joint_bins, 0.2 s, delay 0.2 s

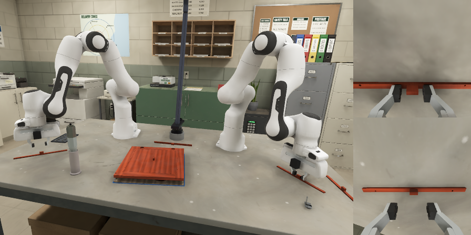R joints -23 21 -12 139 12 20 -87, 451 -651 60, 0 0 -100, -67 75 0, 48. L joints -45 22 0 151 0 7 -100, 351 648 19, 0 0 -100, 82 57 0, 34. Camera 1290 263 494, -95 -20 -25, -21 98 3

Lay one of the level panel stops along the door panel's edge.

128 128 128 128 128 128 128 153 128 128 128 128 128 128 128 9
